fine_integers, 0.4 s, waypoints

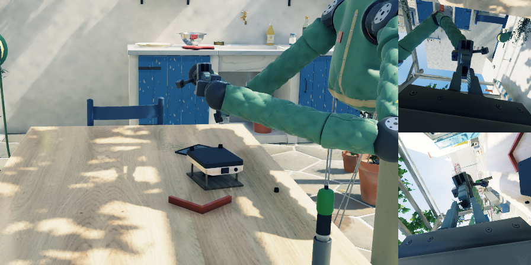R 672 140 310, 0 100 0, -3 0 -100, 29. L 672 165 310, 0 -100 0, 99 0 10, 14. Camera 951 1983 593, -13 -96 -24, -99 13 2
67235,13983,30972,-15677,293,224,2896,67232,16513,30962,12583,11319,-11356,1385

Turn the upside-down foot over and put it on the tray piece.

67231,13307,30910,-15664,285,219,2896,67209,16476,30975,12560,11353,-11400,1127
